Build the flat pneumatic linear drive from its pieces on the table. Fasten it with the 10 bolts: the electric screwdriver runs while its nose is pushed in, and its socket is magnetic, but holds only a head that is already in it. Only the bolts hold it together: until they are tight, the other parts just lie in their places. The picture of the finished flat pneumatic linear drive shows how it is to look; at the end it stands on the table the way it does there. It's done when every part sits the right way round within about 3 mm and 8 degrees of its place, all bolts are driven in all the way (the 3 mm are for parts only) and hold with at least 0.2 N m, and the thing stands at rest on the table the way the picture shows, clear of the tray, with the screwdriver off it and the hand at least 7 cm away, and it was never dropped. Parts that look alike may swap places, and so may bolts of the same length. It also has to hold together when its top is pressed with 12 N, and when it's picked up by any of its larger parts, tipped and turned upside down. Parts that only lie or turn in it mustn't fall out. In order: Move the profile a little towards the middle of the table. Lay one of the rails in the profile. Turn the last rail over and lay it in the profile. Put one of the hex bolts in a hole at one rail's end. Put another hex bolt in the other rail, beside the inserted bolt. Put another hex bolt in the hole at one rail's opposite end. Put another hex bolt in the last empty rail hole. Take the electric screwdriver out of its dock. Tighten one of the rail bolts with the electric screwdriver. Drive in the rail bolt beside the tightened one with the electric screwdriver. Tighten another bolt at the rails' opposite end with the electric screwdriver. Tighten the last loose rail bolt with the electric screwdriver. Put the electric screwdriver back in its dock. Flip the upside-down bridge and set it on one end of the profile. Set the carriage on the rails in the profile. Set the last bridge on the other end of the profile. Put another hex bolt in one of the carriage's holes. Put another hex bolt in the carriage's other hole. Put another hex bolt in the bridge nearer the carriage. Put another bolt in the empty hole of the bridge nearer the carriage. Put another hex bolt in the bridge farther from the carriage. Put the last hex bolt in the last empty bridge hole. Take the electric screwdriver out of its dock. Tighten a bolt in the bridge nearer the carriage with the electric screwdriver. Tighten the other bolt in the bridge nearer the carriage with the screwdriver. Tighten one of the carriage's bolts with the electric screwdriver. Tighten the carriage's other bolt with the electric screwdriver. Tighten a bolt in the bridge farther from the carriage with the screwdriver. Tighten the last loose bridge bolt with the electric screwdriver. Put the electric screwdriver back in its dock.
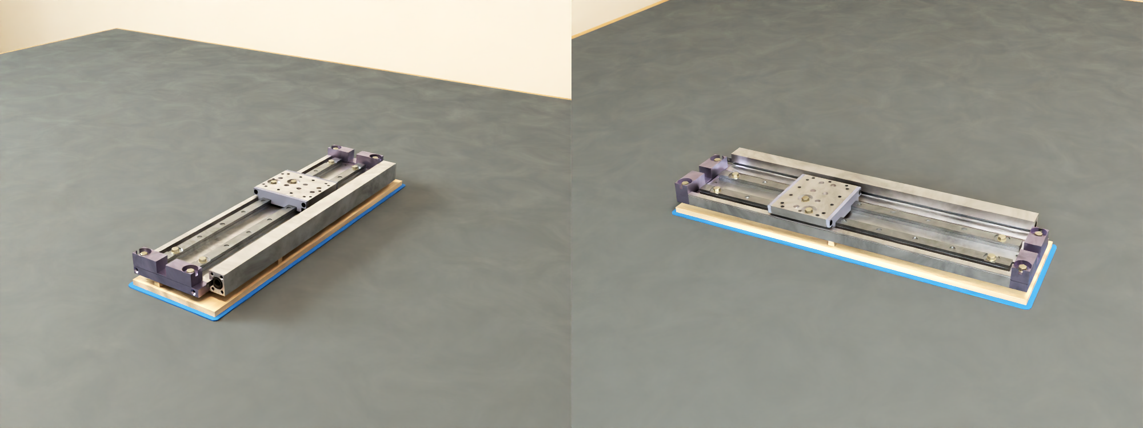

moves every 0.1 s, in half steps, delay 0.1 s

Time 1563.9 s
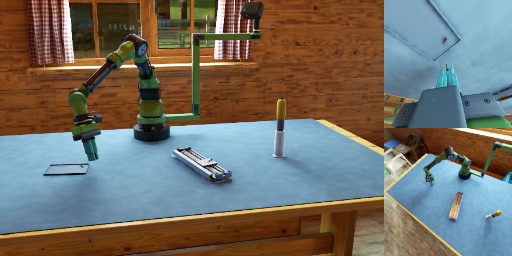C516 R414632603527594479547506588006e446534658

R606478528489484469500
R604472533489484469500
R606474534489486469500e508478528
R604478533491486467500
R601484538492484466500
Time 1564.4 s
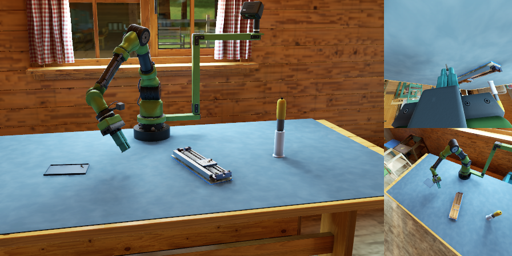C516 R442626613555580475536504593006e448525668

R598490544491484465500
R594494548492484466500
R591496548492484466500
R588500551493486465500
R583504553496486465500
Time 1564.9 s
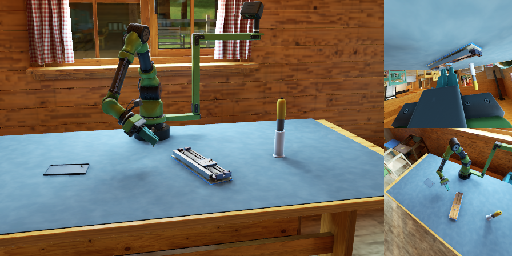C516 R469623625580556480522502597006e447524669

R578504555495486466500
R577502556496486467500
R571506556498486466500
R567512555499486467500
R553518543499490473500
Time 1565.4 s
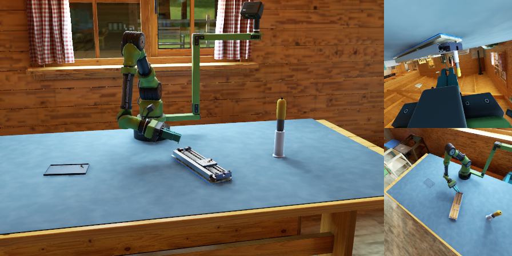C516 R489624640595530490511500599006e443533659

R534522529500494483500
R515516516500496492500
R506506506
hold
hold
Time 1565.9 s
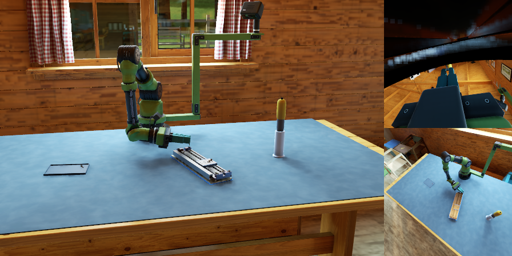C516 R499628649599512496504498600006e440544650

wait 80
R500502500
R500504500
R501508501501500499500
R500510503
R499510501
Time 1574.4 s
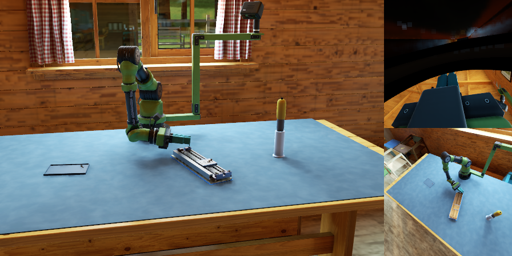C516 R499629649599512497504498600006e439545649

R500508500
R499506499
R499506499
R500506500
R500504500
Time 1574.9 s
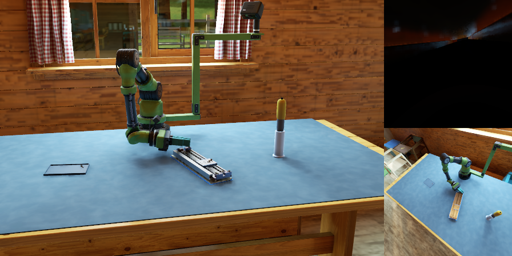C516 R498631649599512497504498600006e439547648

R499504501
hold
hold
hold
hold
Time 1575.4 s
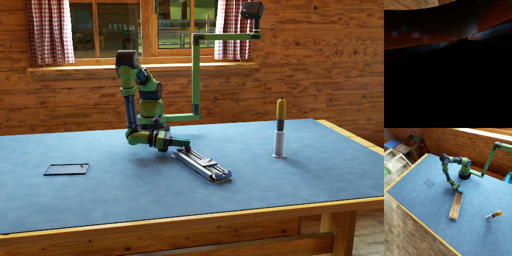C516 R498632649599512497504498600006e438548647

hold
hold
hold
hold
R500500500500500500514
R500500500500500500508
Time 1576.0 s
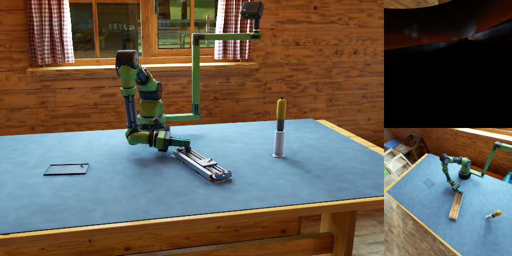C516 R498632649599512497504498600006e438548647

hold
hold
hold
hold
hold
